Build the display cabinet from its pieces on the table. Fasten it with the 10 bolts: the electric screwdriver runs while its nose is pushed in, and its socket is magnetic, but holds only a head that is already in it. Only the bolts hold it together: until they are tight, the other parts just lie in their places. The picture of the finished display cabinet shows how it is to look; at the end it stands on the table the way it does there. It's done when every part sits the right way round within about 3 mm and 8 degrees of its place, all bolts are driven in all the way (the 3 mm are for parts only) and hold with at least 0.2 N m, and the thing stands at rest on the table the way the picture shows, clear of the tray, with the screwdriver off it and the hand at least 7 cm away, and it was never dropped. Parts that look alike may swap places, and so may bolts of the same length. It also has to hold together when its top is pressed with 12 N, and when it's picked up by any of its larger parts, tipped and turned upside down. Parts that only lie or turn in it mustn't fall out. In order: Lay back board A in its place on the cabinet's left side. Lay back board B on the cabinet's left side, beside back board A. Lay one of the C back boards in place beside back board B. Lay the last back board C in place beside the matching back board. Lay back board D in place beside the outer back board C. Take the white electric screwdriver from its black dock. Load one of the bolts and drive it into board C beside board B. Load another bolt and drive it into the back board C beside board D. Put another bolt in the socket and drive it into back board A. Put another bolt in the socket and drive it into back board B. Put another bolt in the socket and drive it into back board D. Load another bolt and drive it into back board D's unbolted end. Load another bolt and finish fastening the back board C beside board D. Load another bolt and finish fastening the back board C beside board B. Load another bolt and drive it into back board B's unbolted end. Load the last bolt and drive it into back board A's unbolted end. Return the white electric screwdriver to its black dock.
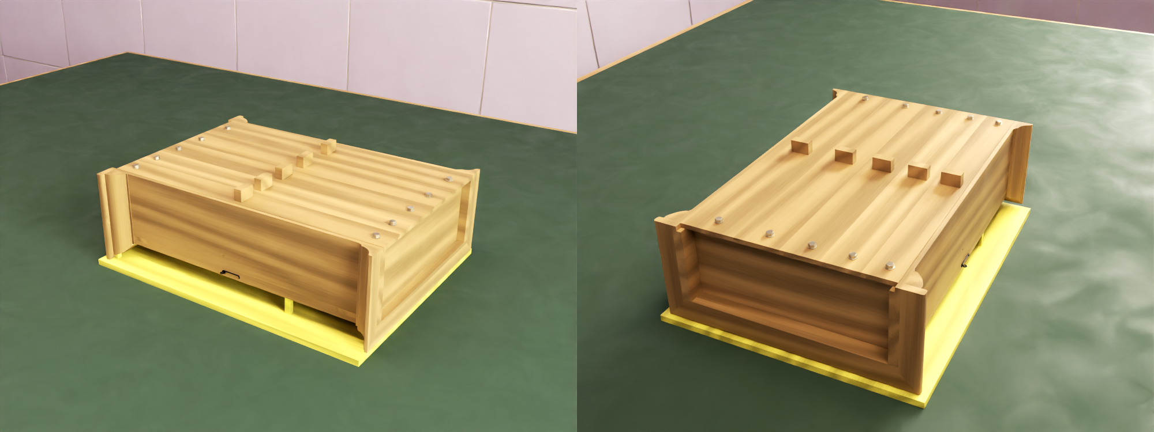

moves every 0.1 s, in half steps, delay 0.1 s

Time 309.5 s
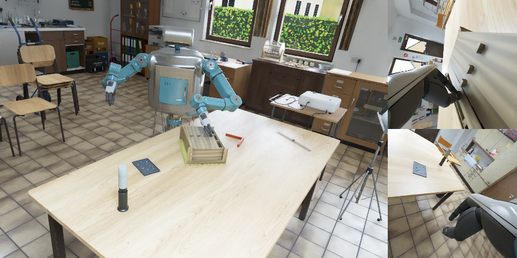C524 R384659680502600498487499401010t515529624i515564625m506544574e361653756 L542682647550586503482506598000t516461624i517448625m507455563e577648703

L498502499t501490497
L497508501
hold
hold
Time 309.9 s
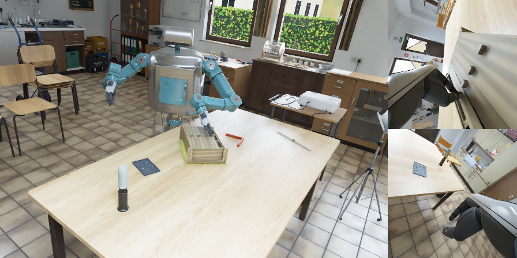C524 R384659680502600498487499401010t515529624i515564625m506544575e361653756 L542681647550586503482507598000t515458623i517450624m507455563e577648703

L502510501
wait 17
Lt502494498i501505498
Lt501500499i500499500m500501503
Lt501508501i499490501m500501506
Lt500513501i498486501m500502509
Lt501513501i498485502m500501508
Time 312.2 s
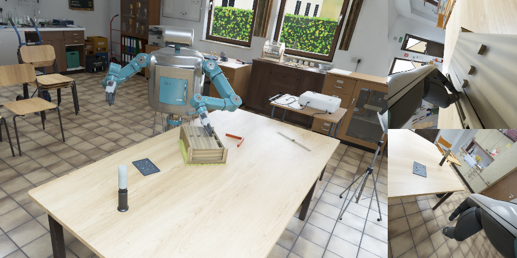C524 R384659680502600498487499401010t515529624i515564625m506544575e361653756 L542682647550586504482506598000t515464624i516442624m507457569e577648703

Li499491501
Li500497501
Lt500502501i500501500
Lt500501501
hold
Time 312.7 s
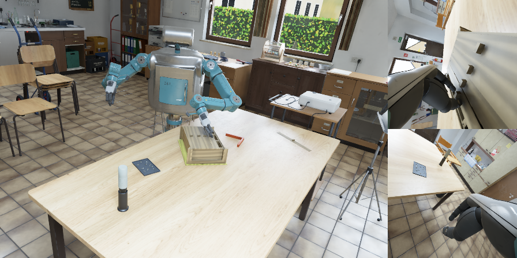C524 R384659680502600498487499401010t515529624i515564625m506544575e361653756 L542682647550586504482506598010t515471624i515436625m507457574e577648703

Lt501500500
L500502500
hold
hold
Lt501500500
hold
Lt501499500
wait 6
Lt502499500
hold
hold
hold
hold
L500492500t502498500
L499482502
L490478505t500499500
L474480508t499501500i500499500e499458464
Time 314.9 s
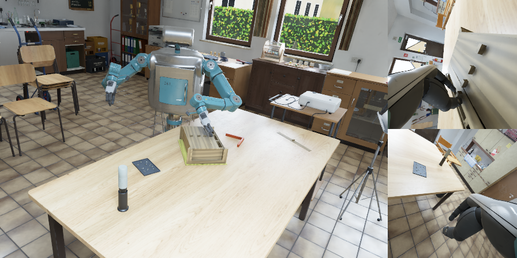C524 R384659680502600498487499401010t515529624i515564625m506544575e361653756 L542680647550586503482506598008t516469624i515436625m507457574e577648703

L467482512t499507500i500494500e505410439
L468482515t499513500i500488500e500396435
L474486515e490422453
L482490511e488452471
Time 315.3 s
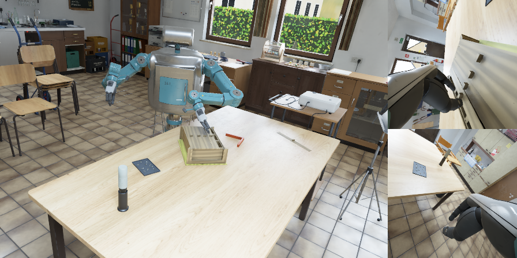C524 R384659680502600498487499401010t515529624i515564625m506544575e361653756 L535676650551586503483507598021t515478624i515427625m507457574e576630690

L490494505
hold
L498500499
hold
